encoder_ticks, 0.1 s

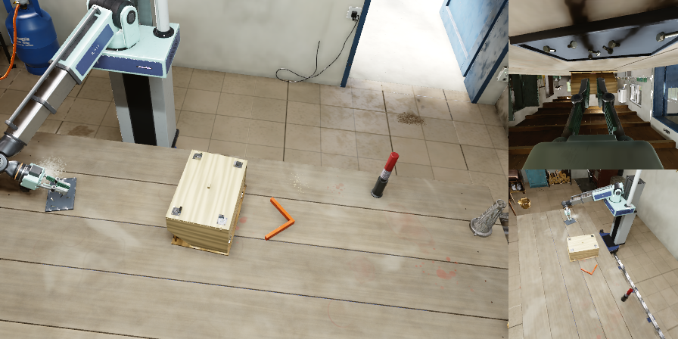R joints 22 69 125 125 55 -100 58, 655 -42 57, -5 88 -47, -100 -6 -1, 12. Torso joints 695. Base. Camera 1567 637 1339, -66 -1 -75, -10 99 8
2293,2828,125,125,2669,915,2712,12,695,0,0,2048

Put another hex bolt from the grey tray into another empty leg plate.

2301,2810,131,131,2671,921,2709,12,695,0,0,2048
